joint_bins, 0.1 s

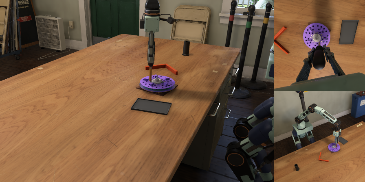R joints -29 45 -2 70 2 65 2, 572 283 152, 0 0 -100, -42 91 0, 32. Torso joints 306. Base. Camera 110 1312 509, 42 -81 -42, -89 -46 1

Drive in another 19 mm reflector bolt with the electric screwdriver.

128 128 128 128 128 128 128 0 128 128 128 128
